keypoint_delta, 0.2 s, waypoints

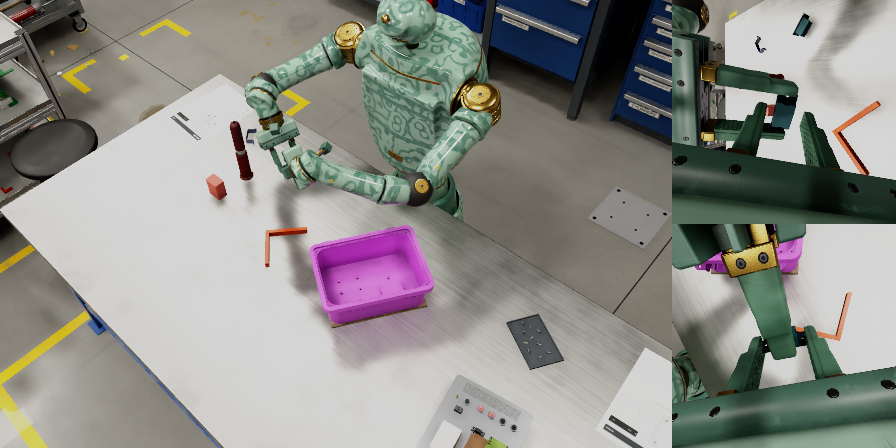R -205 1243 1275, 28 88 -40, -88 6 -48, 44. L -198 1236 1259, -32 65 69, 36 76 -55, 38. Base. Camera 1521, -4 76 64, 100 6 0

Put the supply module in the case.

R500500500490501495510499505 L499503503498495503501503498
